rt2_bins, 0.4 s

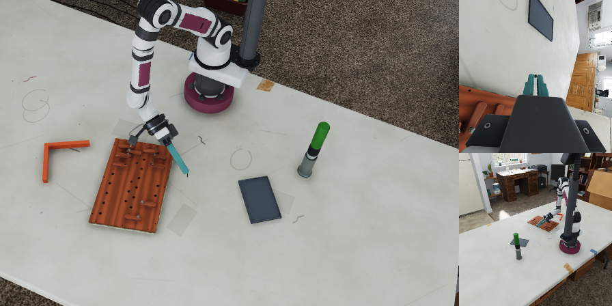R 355 69 67, 32 75 -58, 54 36 76, 6. Camera 1062 356 1255, -56 -13 -82, -37 92 11

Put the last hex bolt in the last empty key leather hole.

0 134 96 131 128 176 43 255
